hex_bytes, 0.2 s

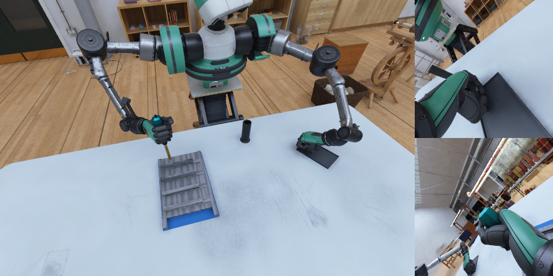R -128 446 518, 99 -8 15, 13 -17 -98, 0, tips 36 65 102, 20 36 71, 5 35 71, -9 29 68, -21 28 67. L 409 695 591, -12 99 0, 57 7 -82, 0, tips 17 -38 106, 19 -56 108, 6 -43 74, -10 -40 66, -21 -39 60. Base. Camera 694, -4 71 70, 100 5 0

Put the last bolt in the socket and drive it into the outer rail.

800800800800800800FFF80080080080080080080080080080080080080080080080080380F800800800FFF800800800800800800800800800800800800800800800800800800
